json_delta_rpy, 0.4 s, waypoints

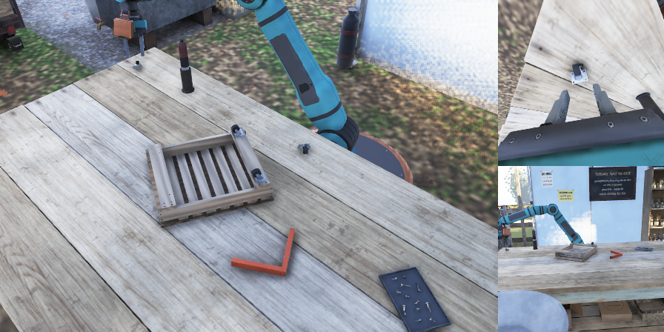R 369 -763 66, 27 32 -91, -77 64 0, 45. Base. Camera 1161 638 889, -52 -52 -68, -70 72 -1

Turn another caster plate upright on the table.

{"arm": {"position": {"x": 2.4, "y": 3.2, "z": -40.8}, "rotation": {"roll": -0.1, "pitch": 0.1, "yaw": -0.1}}}
